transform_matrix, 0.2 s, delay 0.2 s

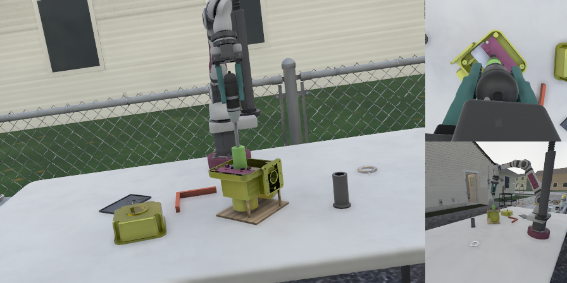R 503 21 1091, 29 0 -96, 3 -100 1, 36. Camera 1689 -28 1258, -97 -2 -23, 2 99 -14
matrix: 0.957 0.032 0.288 0.503 0.034 -0.999 -0.002 0.021 0.288 0.012 -0.958 1.091; gripper: 0.036

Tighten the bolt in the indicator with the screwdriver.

matrix: 0.952 0.032 0.303 0.504 0.031 -0.999 0.009 0.022 0.303 0.000 -0.953 1.088; gripper: 0.000
